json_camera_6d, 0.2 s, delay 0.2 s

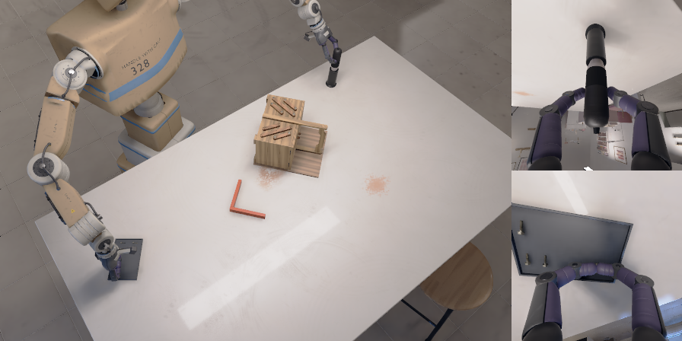R -459 333 1416, 0 59 81, 12 80 -59, 0, tips 0 -7 129, 0 6 130. L 336 -477 1771, 55 64 54, 40 -77 50, 28, tips 0 22 145, 0 -23 146. Base. Camera 2135, 0 -55 -84
{"right": {"position": [-0.459, 0.333, 1.416], "rotation": [0.993, -0.092, 0.074, 0.118, 0.800, -0.588], "gripper": 0.000, "thumb": [0.000, -0.007, 0.129], "index": [0.000, 0.006, 0.130]}, "left": {"position": [0.336, -0.477, 1.771], "rotation": [-0.736, 0.061, 0.674, 0.398, -0.766, 0.504], "gripper": 0.028, "thumb": [0.000, 0.022, 0.145], "index": [0.000, -0.023, 0.146]}, "base": [0.000, 0.000, 0.000]}

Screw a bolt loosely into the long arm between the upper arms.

{"right": {"position": [-0.460, 0.326, 1.407], "rotation": [0.993, -0.092, 0.074, 0.118, 0.800, -0.588], "gripper": 0.000, "thumb": [0.000, -0.002, 0.126], "index": [0.000, -0.003, 0.125]}, "left": {"position": [0.336, -0.477, 1.770], "rotation": [-0.736, 0.061, 0.674, 0.399, -0.766, 0.505], "gripper": 0.014, "thumb": [0.000, -0.005, 0.132], "index": [0.000, 0.018, 0.124]}, "base": [0.000, 0.000, 0.000]}
